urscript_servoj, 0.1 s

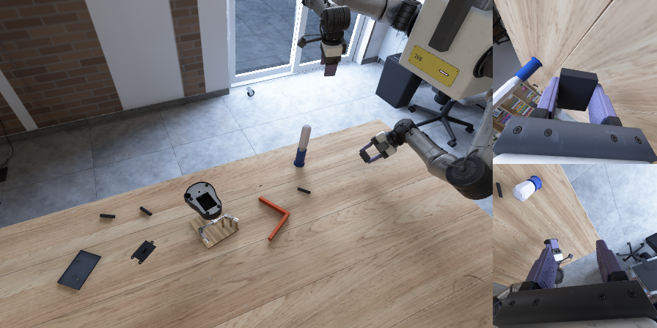R joints 101 33 -89 105 107 -99 95, 469 -122 1157, -13 -5 -99, -36 -93 10, 60. L joints 59 33 -118 131 -3 -82 144, 328 77 835, 63 -23 -74, -26 84 -48, 44. Torso joints 381. Base. Camera 1137 664 1701, -28 -62 -73, -92 39 2
servoj([1.7560, 0.5774, -1.5579, 1.8345, 1.8610, -1.7320, 1.6560]) # right
rq_move(91) # right
servoj([1.0222, 0.5837, -2.0646, 2.2918, -0.0595, -1.4236, 2.5138]) # left
rq_move(135) # left
set_torso([0.381])
set_base([0.000, 0.000, 0.0000])

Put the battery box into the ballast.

servoj([1.7168, 0.4568, -1.6085, 1.7505, 1.9299, -1.7045, 1.8266]) # right
rq_move(102) # right
servoj([0.9099, 0.6239, -2.0659, 2.2741, -0.4972, -1.4763, 2.5405]) # left
rq_move(161) # left
